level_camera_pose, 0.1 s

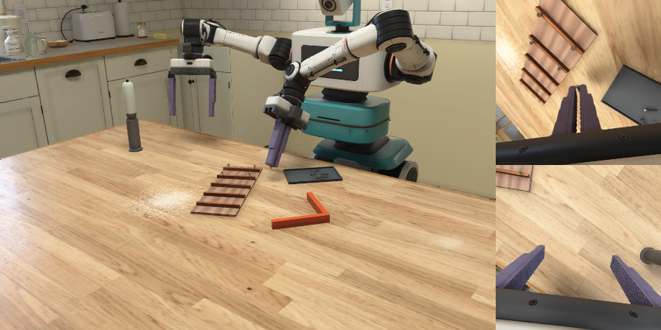R -191 387 1516, -5 97 -23, -97 0 23, 117. L 50 462 1243, -32 81 -49, 73 54 42, 6. Base. Camera 1275, -1 35 94, 100 3 0
R452597629495597477403500523117 L513615561468581451573554542006 B500500500

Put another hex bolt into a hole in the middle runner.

L510615559469579447553561559006
